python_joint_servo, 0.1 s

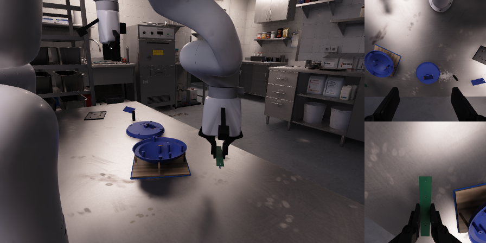R joints 52 16 -34 126 13 42 -40, 509 -176 84, 0 0 -100, -76 65 0, 18. L joints 45 -37 -21 131 -13 83 -151, 358 250 322, 0 0 -100, 0 100 0, 89. Camera 101 -587 343, 54 79 -30, 83 -56 1
right.servo_j([0.913, 0.274, -0.592, 2.203, 0.225, 0.726, -0.696])
right.gripper.move(0.018)
left.servo_j([0.777, -0.639, -0.372, 2.292, -0.218, 1.457, -2.644])
left.gripper.move(0.089)

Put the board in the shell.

right.servo_j([0.983, 0.228, -0.555, 2.223, 0.174, 0.735, -0.624])
right.gripper.move(0.000)
left.servo_j([0.778, -0.638, -0.371, 2.291, -0.219, 1.457, -2.642])
